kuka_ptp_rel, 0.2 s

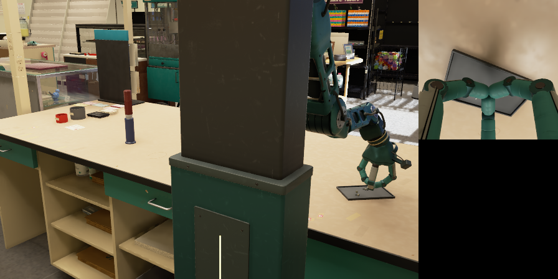R joints 4 22 65 -28 -61 -120, 549 -62 27, 5 10 -99, -59 81 6, 1, tips 0 -8 136, 8 5 135, -8 5 136. Torso joints 740. Base. Camera -713 -377 543, 77 57 -28, 60 -80 -1

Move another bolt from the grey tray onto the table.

PTP_REL {A1 1.76, A2 -2.69, A3 6.20, A4 5.23, A5 -5.91, A6 8.88}
GRIP(0.0)
